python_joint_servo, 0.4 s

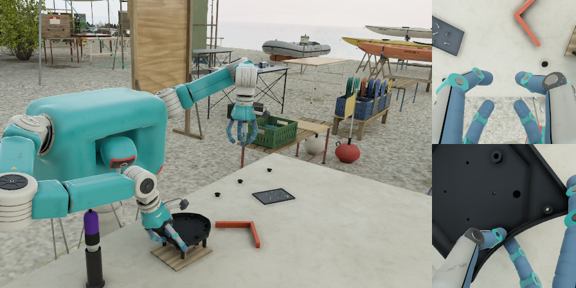R joints 73 50 -74 118 -100 62 -1, 392 -76 81, 5 39 -92, -11 -91 -40, 0, tips 0 -5 122, 86 0 116, 0 7 122, -86 0 116. L joints 109 82 -83 116 -65 91 12, 390 290 287, 0 0 -100, 71 -71 0, 39, tips 0 26 123, 26 0 123, 0 -26 123, -26 0 123. Torso joints 378. Base. Camera 1049 -732 675, -57 76 -32, 79 61 5
right.servo_j([1.271, 0.877, -1.284, 2.067, -1.750, 1.080, -0.010])
right.gripper.move(0.000)
right.move_thumb(0.000, -0.005, 0.122)
right.move_index(0.086, 0.000, 0.116)
right.move_middle(0.000, 0.007, 0.122)
right.move_ring(-0.086, 0.000, 0.116)
left.servo_j([1.894, 1.423, -1.455, 2.030, -1.129, 1.593, 0.204])
left.gripper.move(0.039)
left.move_thumb(0.000, 0.026, 0.123)
left.move_index(0.026, 0.000, 0.123)
left.move_middle(0.000, -0.026, 0.123)
left.move_ring(-0.026, 0.000, 0.123)
torso.move(0.378)
base.move(0.000, 0.000, 0.000)

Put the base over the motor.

right.servo_j([1.270, 0.878, -1.283, 2.068, -1.750, 1.079, -0.011])
right.gripper.move(0.016)
right.move_thumb(0.000, -0.016, 0.122)
right.move_index(0.086, 0.000, 0.115)
right.move_middle(0.000, 0.018, 0.122)
right.move_ring(-0.087, 0.000, 0.115)
left.servo_j([1.895, 1.421, -1.456, 2.029, -1.130, 1.596, 0.208])
left.gripper.move(0.040)
left.move_thumb(0.000, 0.027, 0.123)
left.move_middle(0.000, -0.027, 0.123)
left.move_ring(-0.027, 0.000, 0.123)
